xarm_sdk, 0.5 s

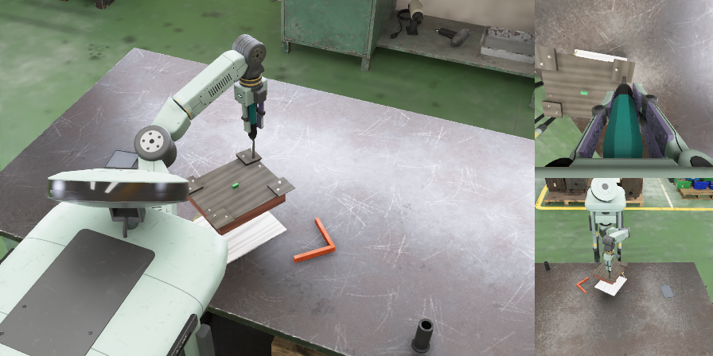R 810 42 328, -1 -1 -100, 93 -37 -1, 27. Base. Camera -470 -560 1448, 67 29 -69, 39 -92 -1
arm.set_servo_cartesian([809.7, 41.7, 327.9, -179.5, 0.6, 68.0])
arm.set_gripper_position(189)
base.move(0.0, 0.0, 0.0)

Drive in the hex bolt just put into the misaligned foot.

arm.set_servo_cartesian([809.4, 41.7, 328.9, -179.3, 0.7, 68.0])
arm.set_gripper_position(2)
